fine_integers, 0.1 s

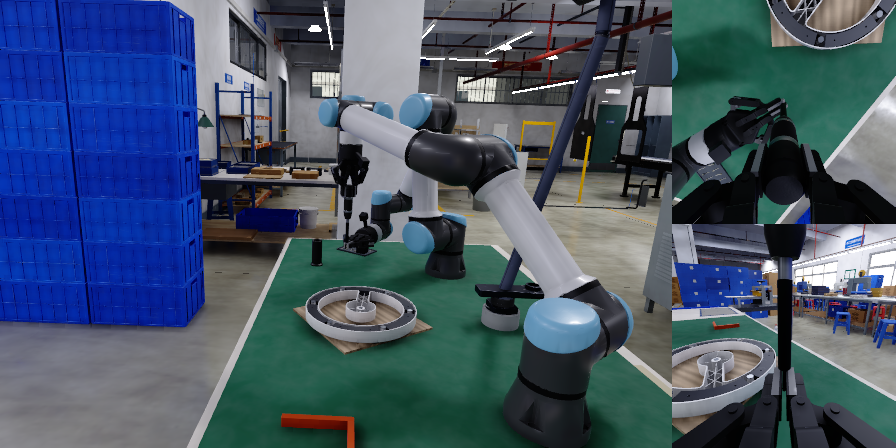R 428 -291 134, 49 87 0, 87 -49 0, 4. L 438 -273 327, 1 -1 -100, 86 51 0, 29. Camera 462 1150 542, 1 -97 -23, -100 -2 3
42801,-29137,13448,-15786,-9226,-15795,369,43816,-27276,32657,15567,27153,-83,2926

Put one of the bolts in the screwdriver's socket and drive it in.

42808,-29170,13553,-15750,-9192,-15827,469,43820,-27286,32457,15605,27201,-9,14
